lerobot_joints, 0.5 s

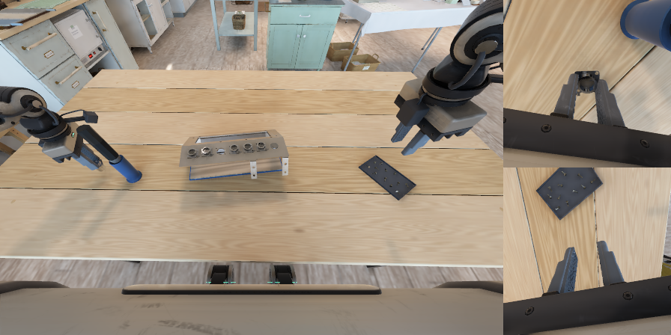R joints 92 71 -84 121 -95 104 -49, 370 -334 213, 3 -21 -98, -99 -13 0, 28. L joints 64 73 -76 79 -96 78 -61, 430 492 65, 0 0 -100, -92 -40 0, 24. Torso joints 387. Base. Head 0 55. Camera 112 0 489, 57 0 -82, 0 -100 0
{"right_j1.pos": 91.6, "right_j2.pos": 71.1, "right_j3.pos": -84.3, "right_j4.pos": 121.0, "right_j5.pos": -95.2, "right_j6.pos": 104.0, "right_j7.pos": -49.0, "right_grip.pos": 25, "left_j1.pos": 63.7, "left_j2.pos": 72.6, "left_j3.pos": -76.2, "left_j4.pos": 78.9, "left_j5.pos": -95.6, "left_j6.pos": 77.5, "left_j7.pos": -60.7, "left_grip.pos": 22, "t1.pos": 387.2, "forward.pos": 0.0, "left.pos": 0.0, "turn_left.pos": 0.0, "pan.pos": 0.0, "tilt.pos": 55.0}

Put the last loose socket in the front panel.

{"right_j1.pos": 91.6, "right_j2.pos": 71.2, "right_j3.pos": -84.3, "right_j4.pos": 121.1, "right_j5.pos": -95.2, "right_j6.pos": 104.0, "right_j7.pos": -49.0, "right_grip.pos": 25, "left_j1.pos": 64.6, "left_j2.pos": 73.1, "left_j3.pos": -75.7, "left_j4.pos": 79.5, "left_j5.pos": -95.5, "left_j6.pos": 78.9, "left_j7.pos": -60.5, "left_grip.pos": 0, "t1.pos": 387.3, "forward.pos": 0.0, "left.pos": 0.0, "turn_left.pos": 0.0, "pan.pos": 0.0, "tilt.pos": 55.0}
